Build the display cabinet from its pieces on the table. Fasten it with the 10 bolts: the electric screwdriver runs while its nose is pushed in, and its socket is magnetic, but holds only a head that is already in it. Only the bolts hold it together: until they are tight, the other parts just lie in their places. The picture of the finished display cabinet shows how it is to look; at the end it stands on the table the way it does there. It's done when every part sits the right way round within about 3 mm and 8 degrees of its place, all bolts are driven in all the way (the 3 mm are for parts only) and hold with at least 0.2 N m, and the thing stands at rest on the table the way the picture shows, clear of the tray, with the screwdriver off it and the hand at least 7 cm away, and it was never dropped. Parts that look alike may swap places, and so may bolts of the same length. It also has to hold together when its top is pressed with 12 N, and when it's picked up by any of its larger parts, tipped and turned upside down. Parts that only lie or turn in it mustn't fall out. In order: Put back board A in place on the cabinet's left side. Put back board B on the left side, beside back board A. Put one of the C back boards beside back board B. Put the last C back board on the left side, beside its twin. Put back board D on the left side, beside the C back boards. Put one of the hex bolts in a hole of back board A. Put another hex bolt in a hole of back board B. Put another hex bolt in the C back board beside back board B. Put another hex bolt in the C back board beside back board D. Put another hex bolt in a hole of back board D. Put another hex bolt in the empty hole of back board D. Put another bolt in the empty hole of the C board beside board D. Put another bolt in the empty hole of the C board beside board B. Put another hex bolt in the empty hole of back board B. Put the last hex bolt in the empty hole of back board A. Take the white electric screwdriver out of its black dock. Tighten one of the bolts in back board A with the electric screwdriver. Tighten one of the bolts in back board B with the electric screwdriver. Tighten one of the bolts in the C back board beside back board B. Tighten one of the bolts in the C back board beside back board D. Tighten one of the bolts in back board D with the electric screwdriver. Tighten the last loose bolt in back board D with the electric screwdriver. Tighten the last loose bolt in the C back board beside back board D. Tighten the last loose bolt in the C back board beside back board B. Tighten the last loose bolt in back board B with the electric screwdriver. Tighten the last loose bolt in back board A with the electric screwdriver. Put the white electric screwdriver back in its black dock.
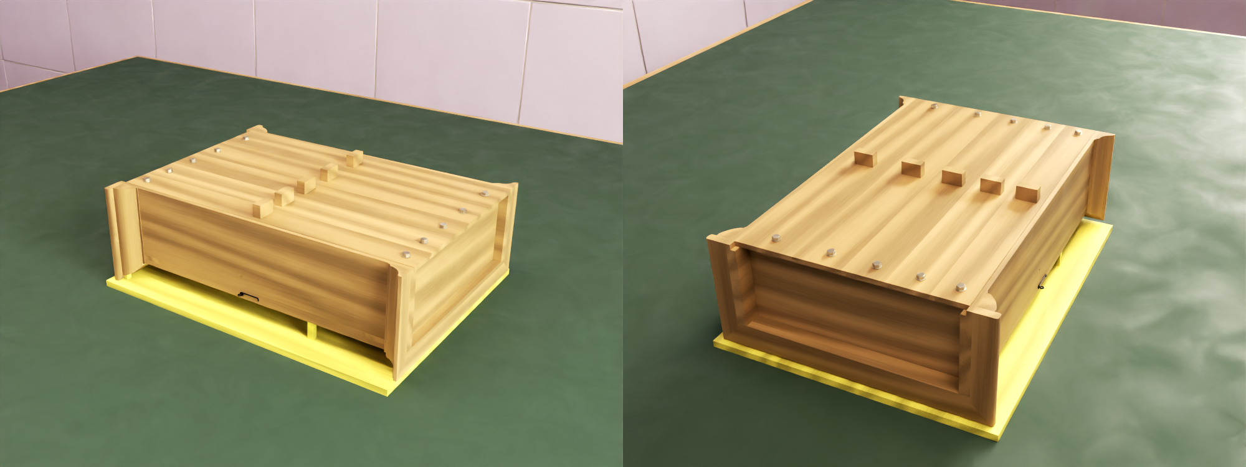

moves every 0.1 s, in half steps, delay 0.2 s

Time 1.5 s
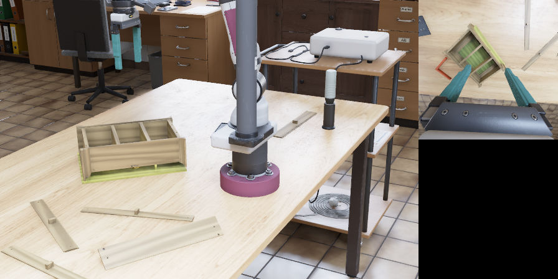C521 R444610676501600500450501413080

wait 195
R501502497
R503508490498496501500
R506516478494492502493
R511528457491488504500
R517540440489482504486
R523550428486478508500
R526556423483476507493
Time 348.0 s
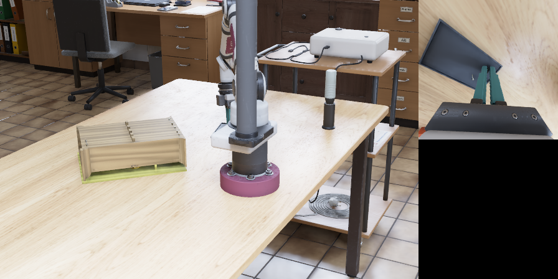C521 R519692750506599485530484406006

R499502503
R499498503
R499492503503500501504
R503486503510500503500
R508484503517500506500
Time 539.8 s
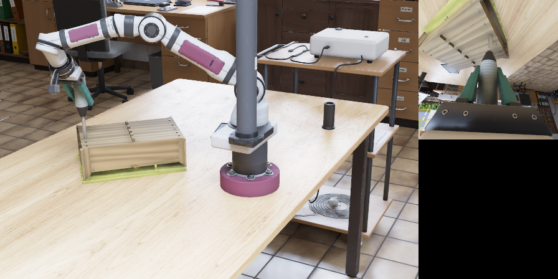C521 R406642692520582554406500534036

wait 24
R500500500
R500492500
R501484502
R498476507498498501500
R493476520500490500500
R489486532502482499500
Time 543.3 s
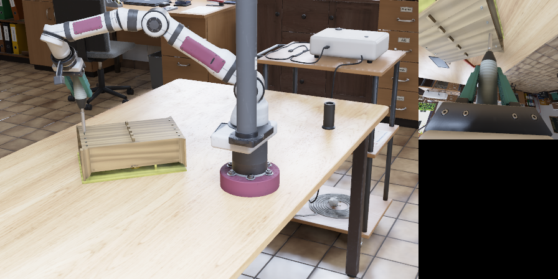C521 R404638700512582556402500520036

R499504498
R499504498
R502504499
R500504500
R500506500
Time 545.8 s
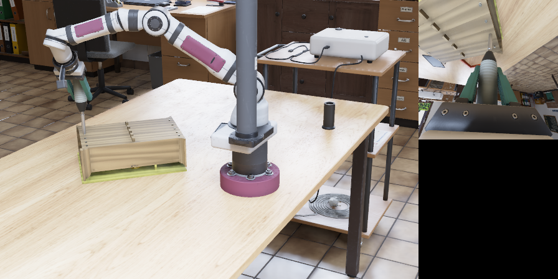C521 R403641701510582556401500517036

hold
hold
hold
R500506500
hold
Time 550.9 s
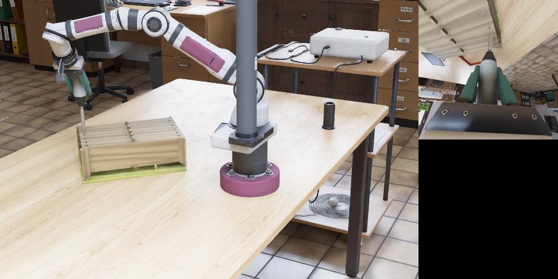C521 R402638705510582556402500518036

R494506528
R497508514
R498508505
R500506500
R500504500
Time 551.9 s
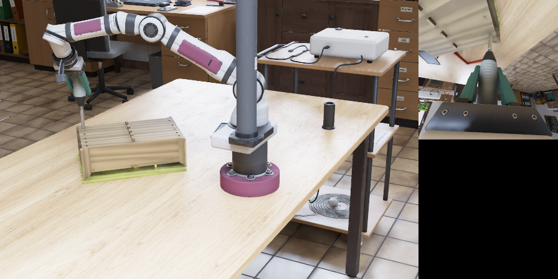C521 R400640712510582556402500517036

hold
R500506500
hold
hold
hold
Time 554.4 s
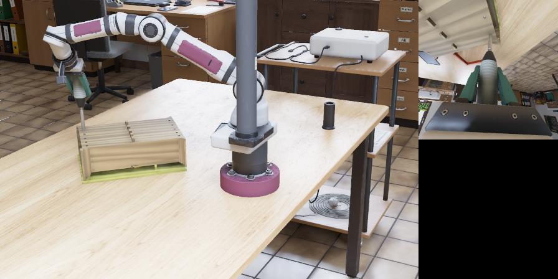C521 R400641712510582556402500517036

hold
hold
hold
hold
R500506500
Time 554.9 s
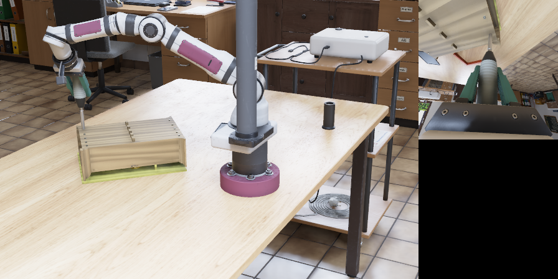C521 R400641712510582556402500517036

hold
hold
hold
hold
hold
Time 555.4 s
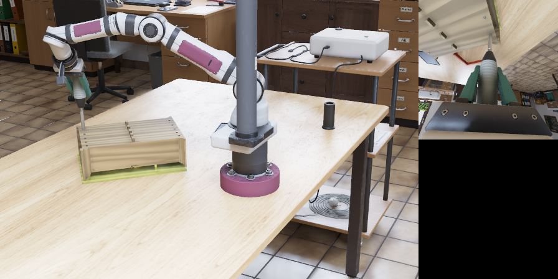C521 R400641712510582556402500517036

R500506500
hold
hold
hold
R500506500
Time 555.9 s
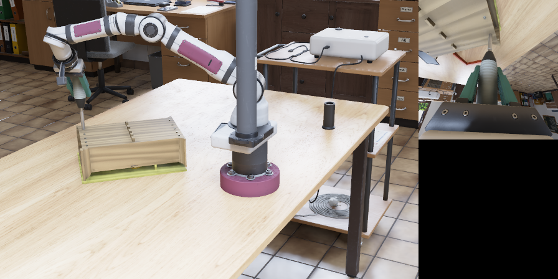C521 R400642712509582556401500516036

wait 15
R500504500
R498500501
R500494500
R504488500
R517478504
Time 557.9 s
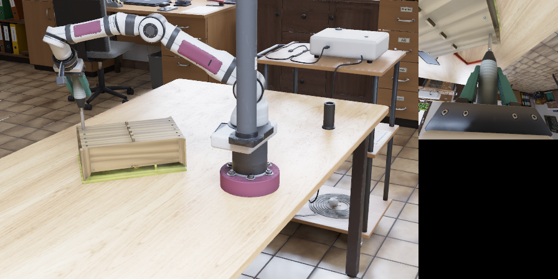C521 R400641712510582556402500517036

R536470509499504498500
R557476514499506498500
R580480522500508500500
R596484527500510500500
R602486524499512498500
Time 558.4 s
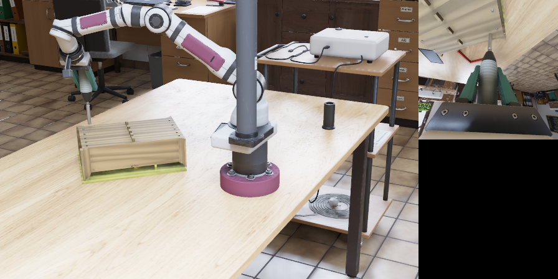C521 R407637714511582556402500519036

R603486526501512497500
R603488528500512496500
R604490530499512496500
R604492530499512498500
R604496530499512498500
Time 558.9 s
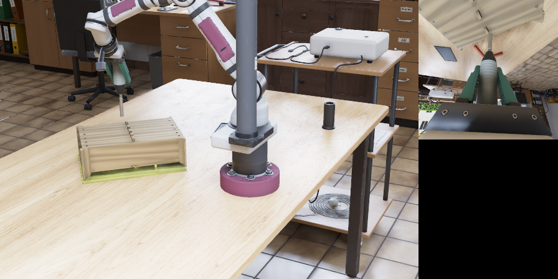C521 R433634722515582555404499527036

R606500529499512498500
R609502530501512497500
R609502530501512497500
R606500529501512497500
R606500529499512498500
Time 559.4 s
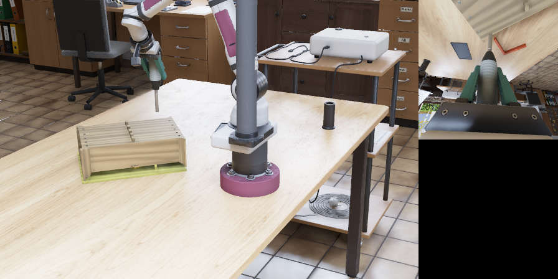C521 R464634731521582553407499537036

R606500529499512498500
R603500528501512497500
R603500528501512497500
R607498531501510497500
R608498533501510497500
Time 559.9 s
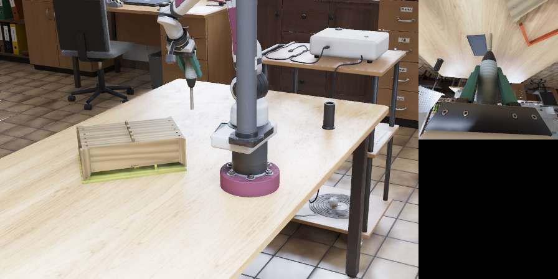C521 R489635738525583550411500545036

R605498532501512497500
R604496530501512497500
R605496532501512497500
R605496532501510497500
R607494531501510497500
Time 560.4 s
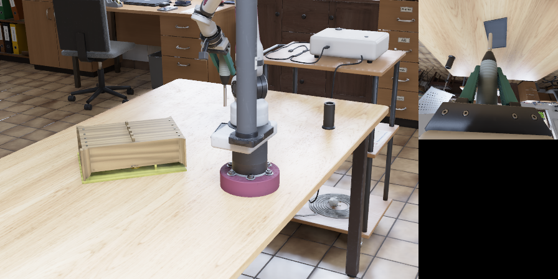C521 R517635747529583548415500553035

R604494530503512497500
R603496528503512497500
R603496526501510497500
R603496528501510497500
R604498530501512497500
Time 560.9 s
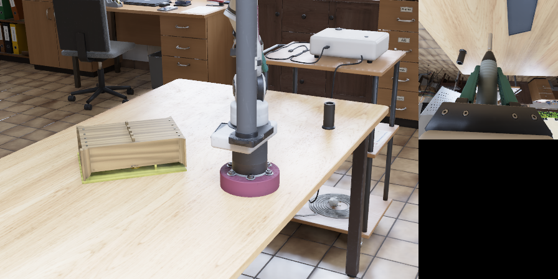C521 R545635755534583545421499561035

R606500534501512497500
R606502534501510497500
R604500534501510497500
R603498533501510497500
R604498530501510497500
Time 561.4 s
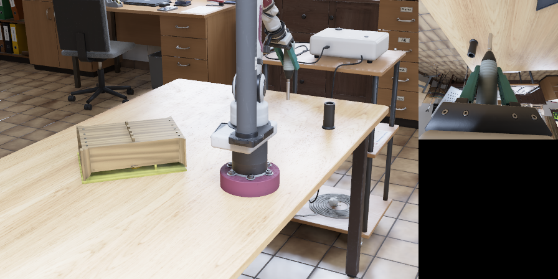C521 R572636763538583542427499568036

R603500528501510497500
R599502528501510497500
R586514527501508497500
R562532521501506497500
R539550512501504497500
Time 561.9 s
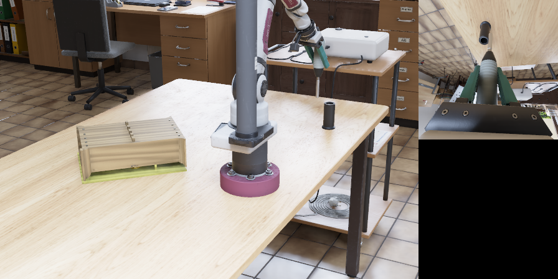C521 R599637771541583538433499574036

R517564506
R505570502
R500568500
R499560498
R499546498
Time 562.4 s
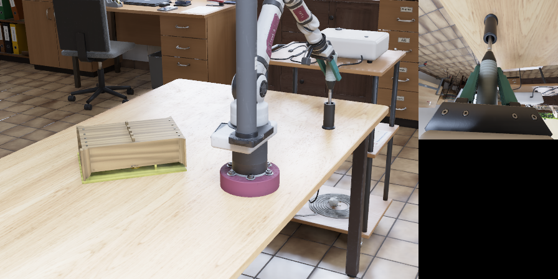C521 R608651774543582537435500576036

R499534498
R499524498
R497516499
R498508501
R500502500
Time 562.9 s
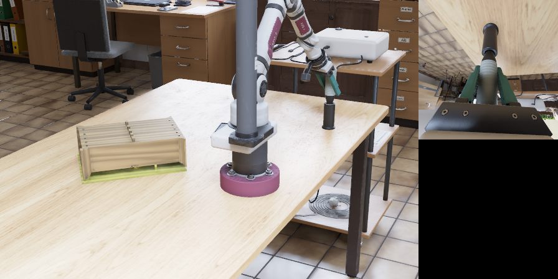C521 R608663774543582537435500576036

hold
hold
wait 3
R500500500500500500524
hold
hold
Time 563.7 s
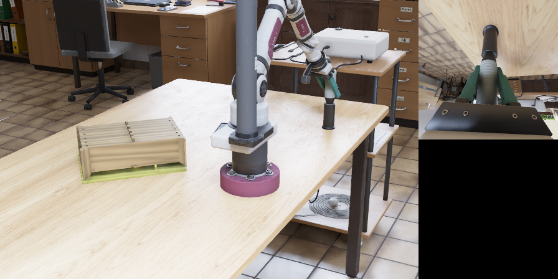C521 R608665774543582537435500576036

hold
hold
hold
hold
R497496497
R493490494
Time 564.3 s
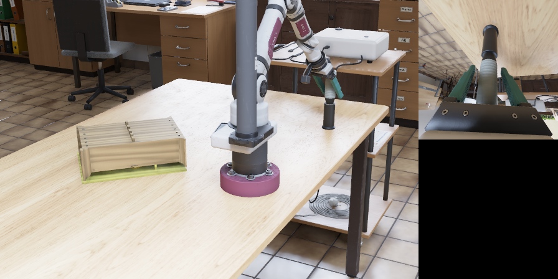C521 R608665774543582537435500576060

R487478490
R481464484
R474452478
R471448475
R471448475
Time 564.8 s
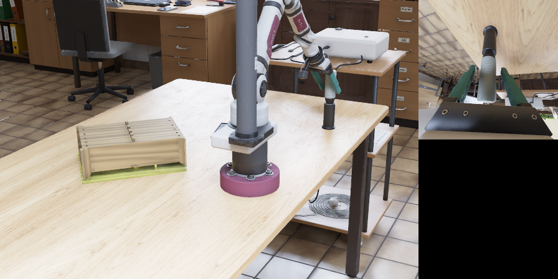C521 R605658771543582537435500576060

R472454477
R478464483
R486476491
R491488495
R497496497
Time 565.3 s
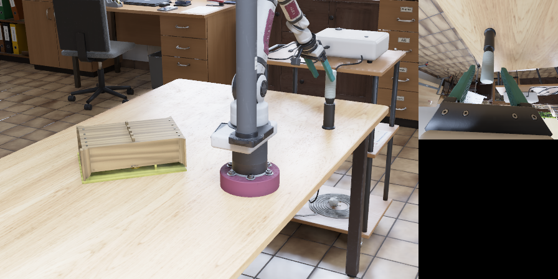C521 R598646766544582537435500576060

R500498500
hold
hold
hold
hold
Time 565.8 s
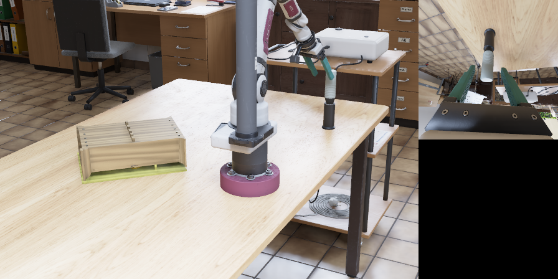C521 R597645765543582537435500576060

hold
hold
hold
hold
hold
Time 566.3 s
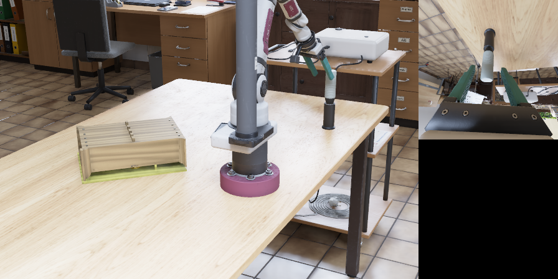C521 R597645765543582537435500576060

hold
hold
hold
hold
hold
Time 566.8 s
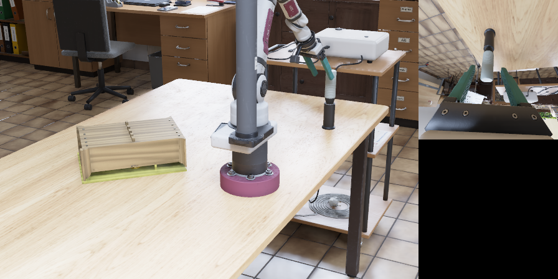C521 R597645765543582537435500576060

done
